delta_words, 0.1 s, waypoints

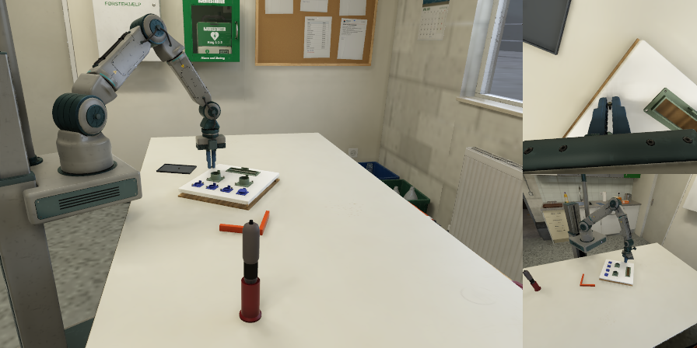R -194 512 1498, 0 100 0, 94 0 33, 6. Base. Camera 569, 1 34 94, 100 -2 0

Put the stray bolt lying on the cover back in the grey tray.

R left 85 down 8 away 53 ccw 14 close 1 B500500500
